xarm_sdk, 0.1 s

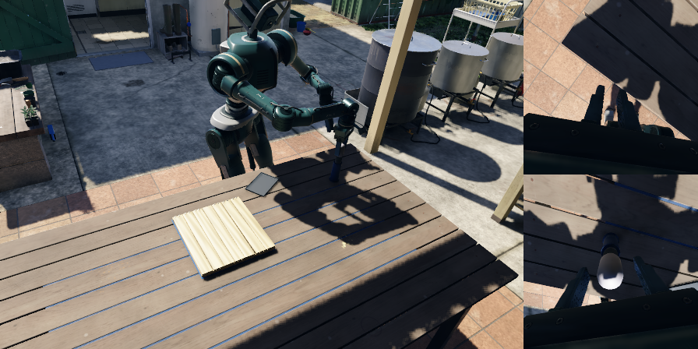R 527 -3 175, 1 0 -100, 0 -100 0, 68. L 379 233 114, 35 -2 -94, -6 -100 0, 20. Base. Camera 949 -1417 1104, -40 68 -61, 84 54 6
right.set_servo_cartesian([526.5, -3.2, 174.7, -179.8, -0.7, 0.1])
right.set_gripper_position(523)
left.set_servo_cartesian([378.9, 232.6, 113.6, -179.9, -20.3, -3.7])
left.set_gripper_position(154)
base.move(0.0, 0.0, 0.0)

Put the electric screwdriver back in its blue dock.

right.set_servo_cartesian([526.9, -2.8, 219.2, -179.9, -0.6, 0.1])
left.set_servo_cartesian([378.6, 232.4, 113.7, -179.9, -20.3, -3.7])
base.move(0.0, -0.1, 0.0)
